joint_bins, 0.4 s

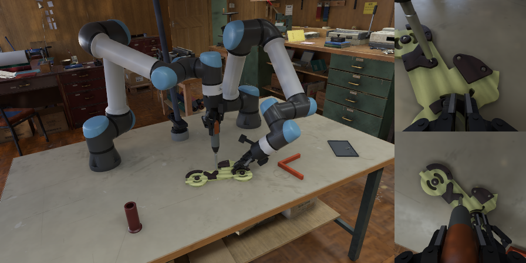R joints 36 9 99 109 91 7, 419 3 981, 1 0 -100, -48 88 0, 35. L joints 8 27 108 100 57 38, 452 97 801, -56 -47 -69, -64 77 0, 10. Camera 1285 -443 1445, -83 35 -44, 42 90 -7

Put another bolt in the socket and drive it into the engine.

128 129 130 131 128 128 3 128 128 128 128 128 128 30
